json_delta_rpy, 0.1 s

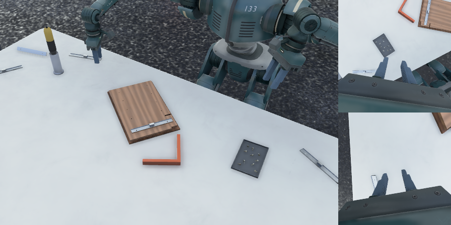R 357 -528 832, -1 0 -100, 89 46 0, 38. L 384 252 1043, 24 -20 -95, -64 -77 0, 35. Base. Camera 1269 422 1692, -62 -38 -68, -53 85 1

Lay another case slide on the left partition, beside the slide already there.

{"right": {"position": {"x": -6.5, "y": -22.3, "z": -0.8}, "rotation": {"roll": 0.0, "pitch": 0.2, "yaw": -1.3}}}
